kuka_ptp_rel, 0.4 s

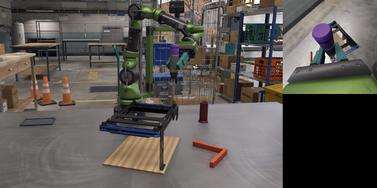R joints -19 3 -13 109 -85 101 -97, 334 -136 306, -2 -82 -58, -100 4 -2, 35. Camera 859 -1052 431, -58 78 -22, 80 60 0

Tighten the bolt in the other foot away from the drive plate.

PTP_REL {A1 1.82, A2 -4.52, A3 -1.64, A4 4.09, A5 -1.92, A6 9.68, A7 0.18}
GRIP(0.3)
